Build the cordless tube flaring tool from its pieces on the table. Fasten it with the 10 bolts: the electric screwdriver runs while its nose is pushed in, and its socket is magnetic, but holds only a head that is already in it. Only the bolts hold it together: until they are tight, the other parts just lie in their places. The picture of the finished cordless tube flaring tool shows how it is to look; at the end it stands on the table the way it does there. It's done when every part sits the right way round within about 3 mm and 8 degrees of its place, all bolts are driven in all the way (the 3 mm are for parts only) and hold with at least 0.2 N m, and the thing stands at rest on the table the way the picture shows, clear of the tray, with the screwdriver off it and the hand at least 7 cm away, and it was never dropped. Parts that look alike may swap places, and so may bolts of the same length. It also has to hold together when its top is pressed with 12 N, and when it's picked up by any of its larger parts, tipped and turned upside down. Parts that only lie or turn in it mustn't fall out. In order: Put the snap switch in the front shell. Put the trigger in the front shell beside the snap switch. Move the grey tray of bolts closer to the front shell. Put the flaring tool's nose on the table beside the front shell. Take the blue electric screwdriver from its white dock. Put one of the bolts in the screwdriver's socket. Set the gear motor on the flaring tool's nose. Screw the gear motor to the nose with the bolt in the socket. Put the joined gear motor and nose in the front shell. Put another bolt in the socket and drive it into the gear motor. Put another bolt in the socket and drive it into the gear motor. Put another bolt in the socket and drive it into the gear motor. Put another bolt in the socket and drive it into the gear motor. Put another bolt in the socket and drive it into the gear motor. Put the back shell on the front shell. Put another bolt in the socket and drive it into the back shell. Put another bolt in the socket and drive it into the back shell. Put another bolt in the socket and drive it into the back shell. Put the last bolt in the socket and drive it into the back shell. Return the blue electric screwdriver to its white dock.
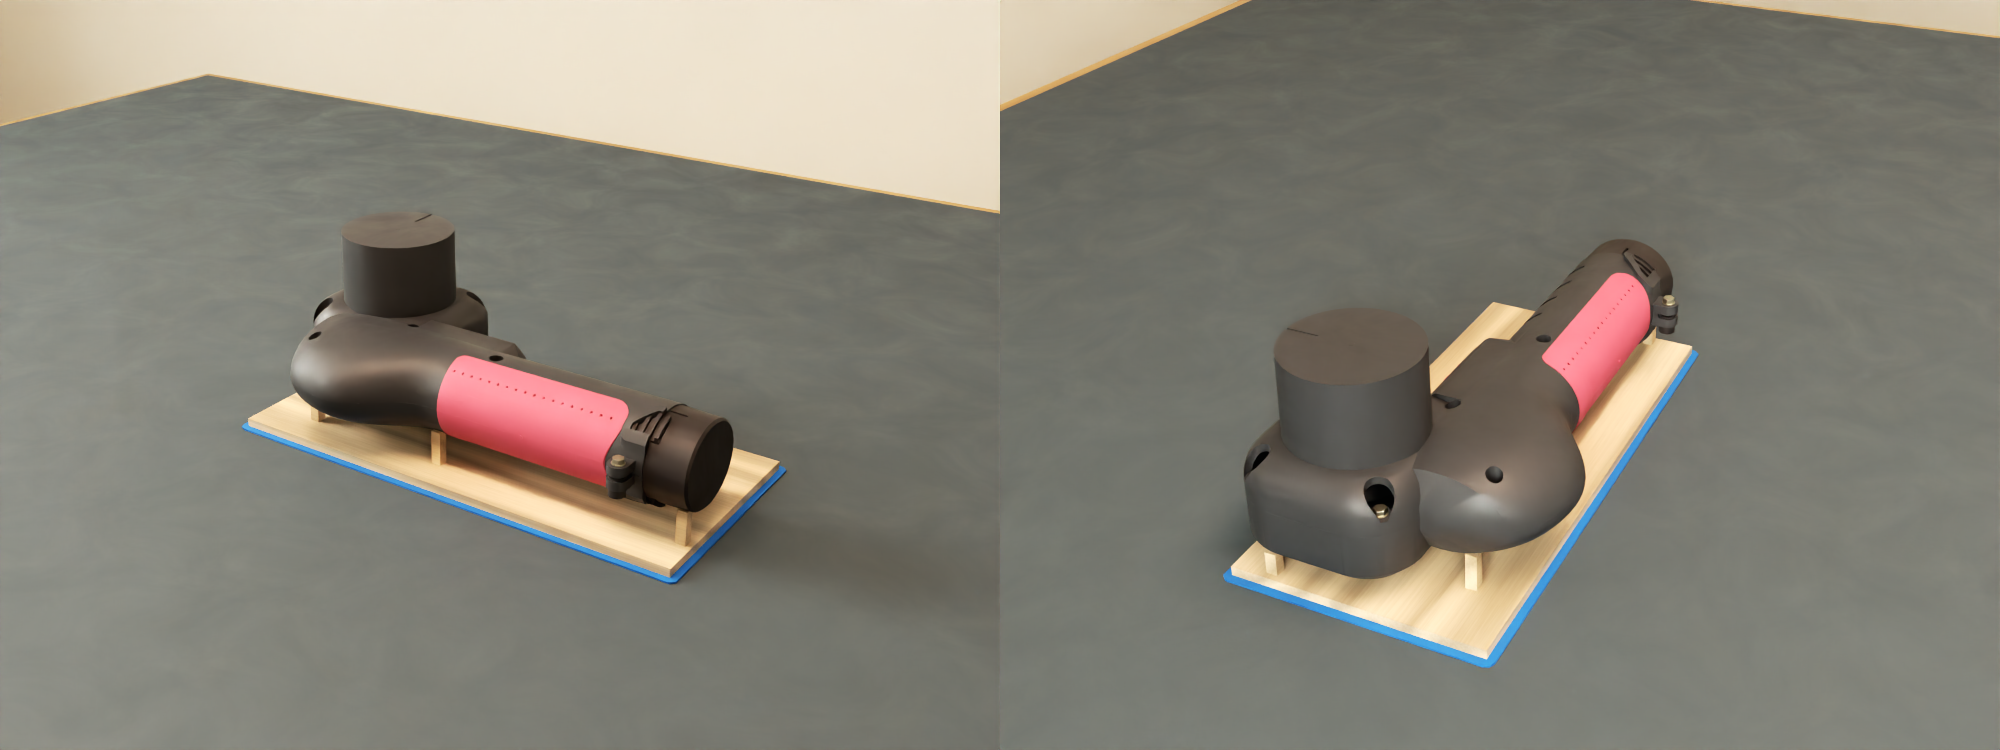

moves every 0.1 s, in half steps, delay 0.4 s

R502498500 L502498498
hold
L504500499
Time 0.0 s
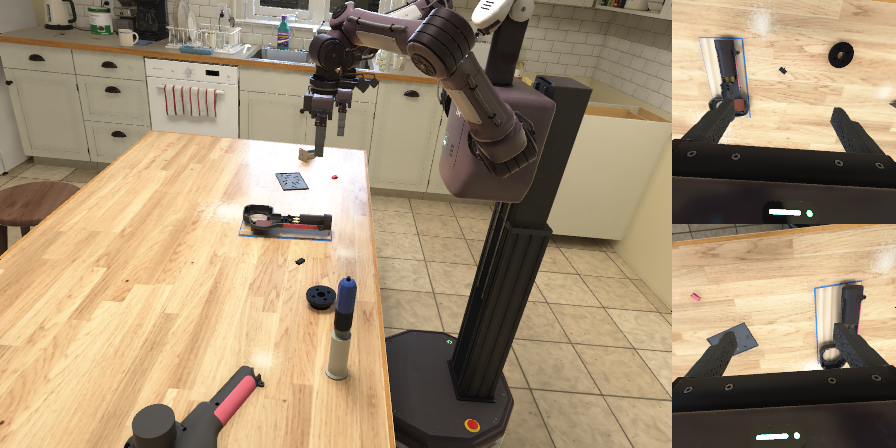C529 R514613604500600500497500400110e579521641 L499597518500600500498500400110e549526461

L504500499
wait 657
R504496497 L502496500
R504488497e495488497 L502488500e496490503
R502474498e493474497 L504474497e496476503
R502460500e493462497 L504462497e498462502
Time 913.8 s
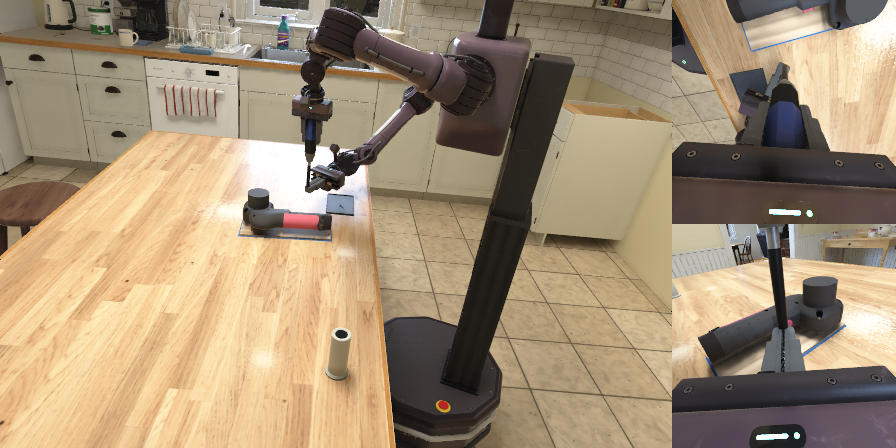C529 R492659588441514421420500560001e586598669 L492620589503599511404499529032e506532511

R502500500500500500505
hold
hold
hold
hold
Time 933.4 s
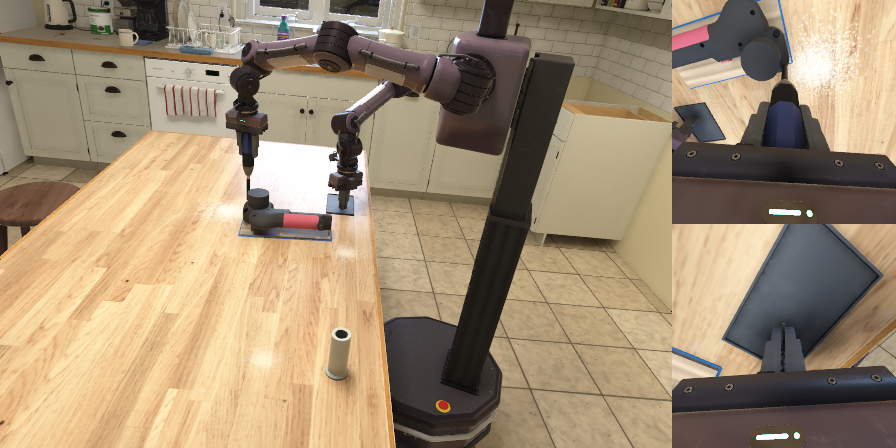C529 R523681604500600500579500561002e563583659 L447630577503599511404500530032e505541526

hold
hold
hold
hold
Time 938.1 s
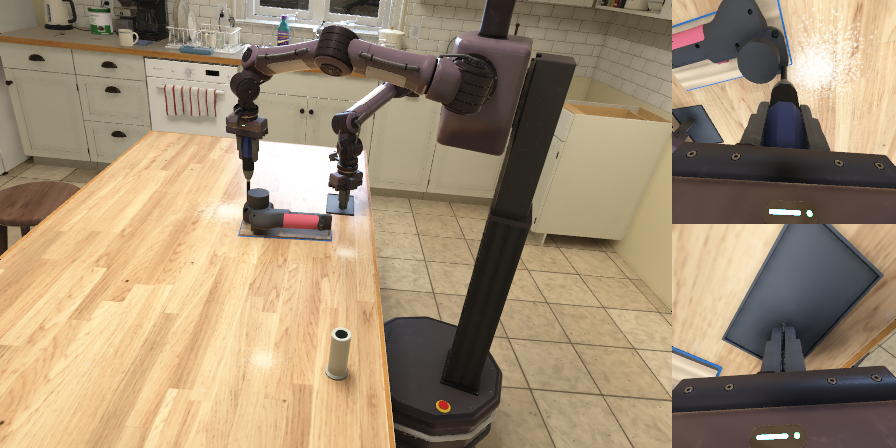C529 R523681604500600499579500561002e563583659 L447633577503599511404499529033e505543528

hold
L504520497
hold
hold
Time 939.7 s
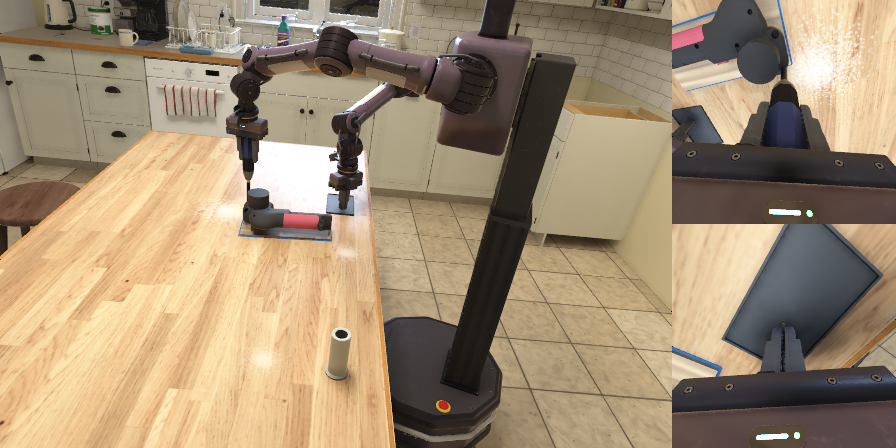C529 R523681604500600499579500561002e563583659 L447634577503599511404499529033e505544528

hold
hold
L504520497
hold
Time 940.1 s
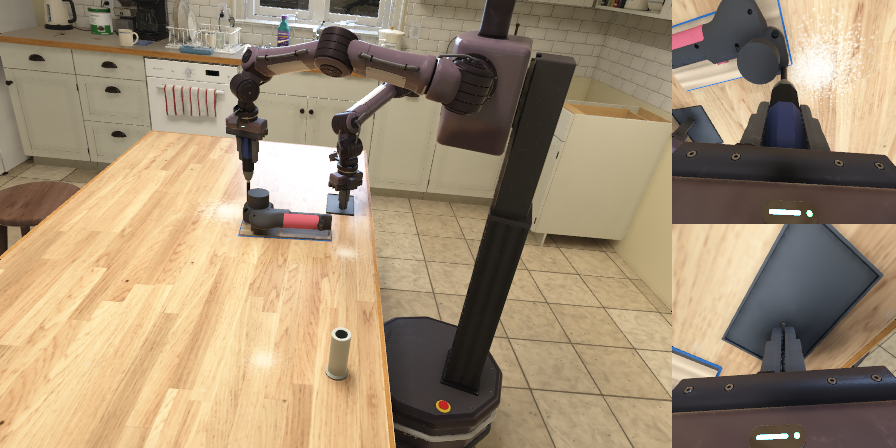C529 R523681604500600499579500561002e563583659 L447634577503599511404499529033e505544528

L506520497
hold
L504522497
hold
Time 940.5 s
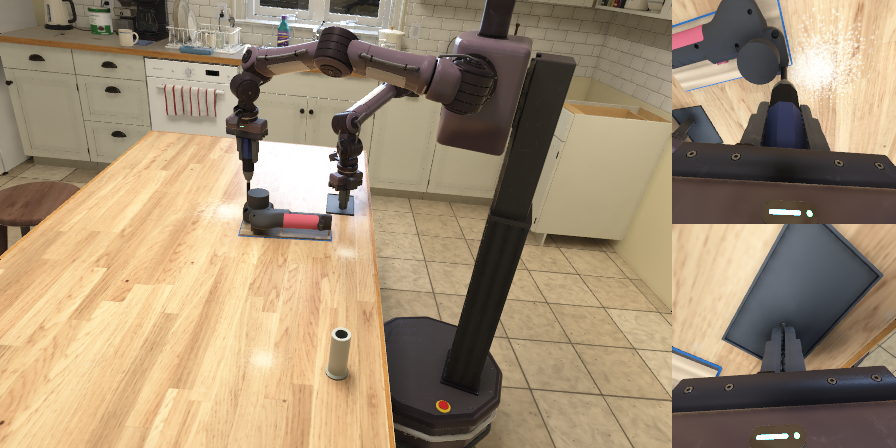C529 R523681604500600500579500561002e563583659 L447634577503599511404499529033e505544528

hold
L506520497
hold
L504520497
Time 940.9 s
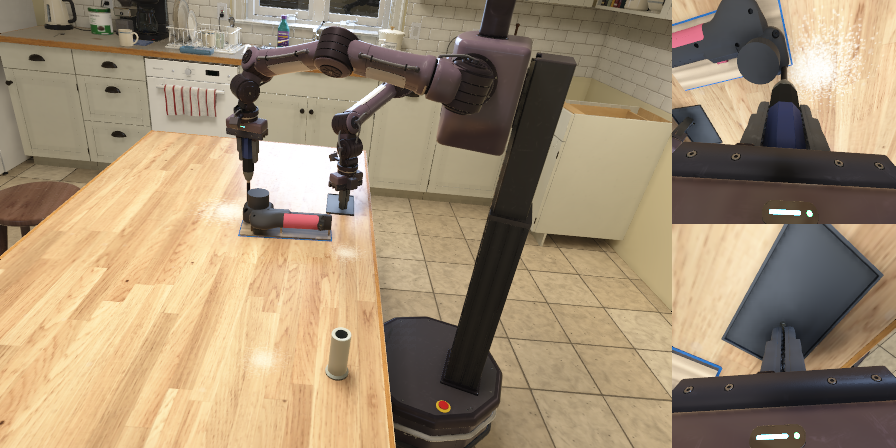C529 R523681604500600500579500561002e563583659 L447634577503599511404499529033e505544528

hold
hold
hold
hold
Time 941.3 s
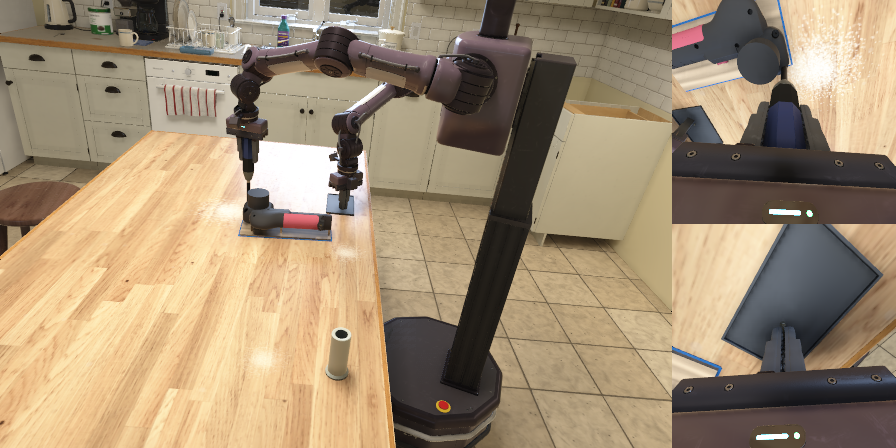C529 R523681604500600500579500561002e563583659 L447634577503599511404499529033e505544528

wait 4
Le499608518
hold
L505522491
hold
hold
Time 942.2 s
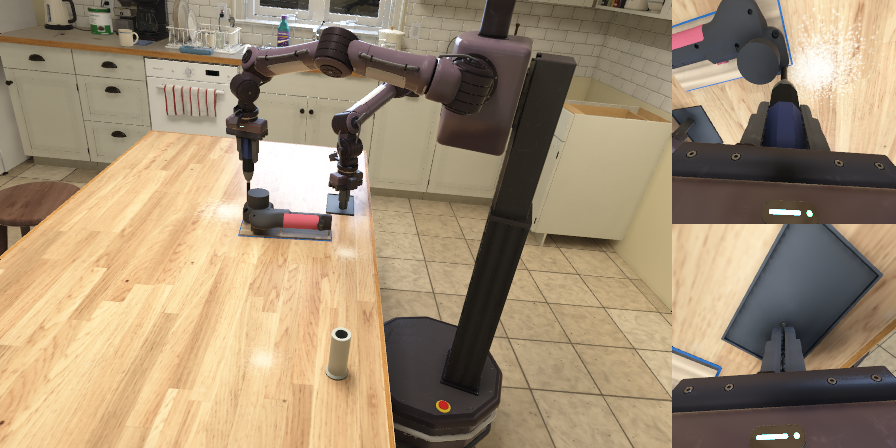C529 R523681604500600500579500561002e563583659 L447634577503599511404500529033e505544528

hold
hold
hold
R500502500
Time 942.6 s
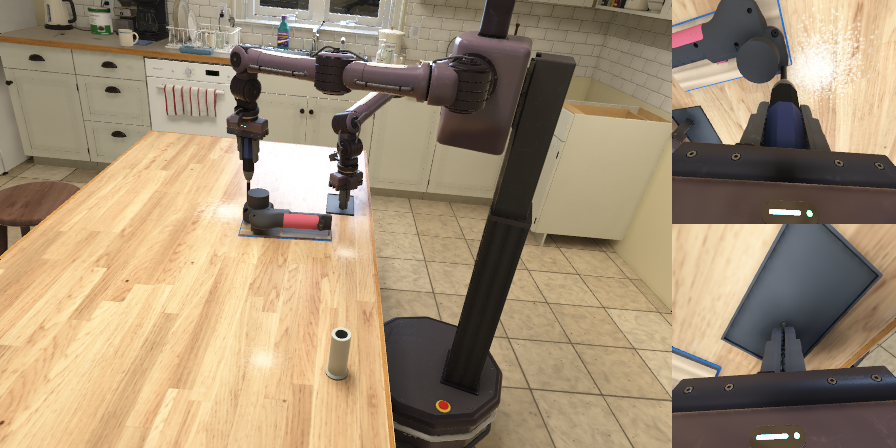C529 R523681604500600499579500561002e563583659 L447634578502599510404499529033e505556530

hold
hold
hold
hold
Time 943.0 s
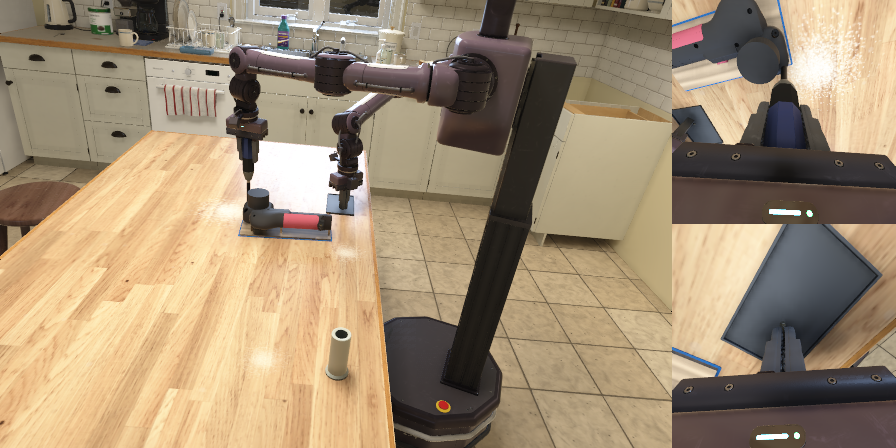C529 R523681604500600500579500561002e563583659 L447634578503599511404499529033e505556530

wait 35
R500500500 L504520497
R500486500 L504508497
R498470500498498502500 L504494497e500490500
R491456497492484510500 L502474498
R487454494481468518500 L500456502e502468510
R482466491474454527500 L505428505501510504500e504450513
R478478490472446536500e551490558 L519414507501526504500
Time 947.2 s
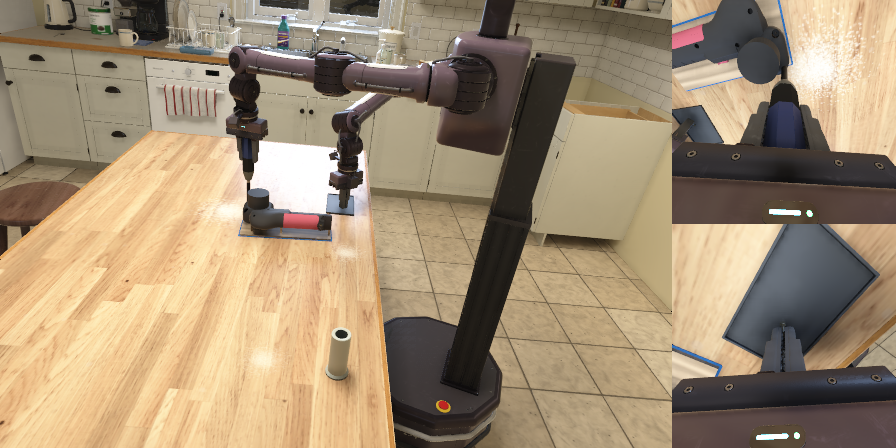C529 R523680604500600499579500561002e563582659 L447634578503599511404500529032e505556530

R476486488473444541500 L545428504504552501500e504438479
R474488488474444545500 L568450496506578499500e506432456
R472482489476446549500 L580468494510590498500e510432452
R474484488481448554500 L584488493514594498500
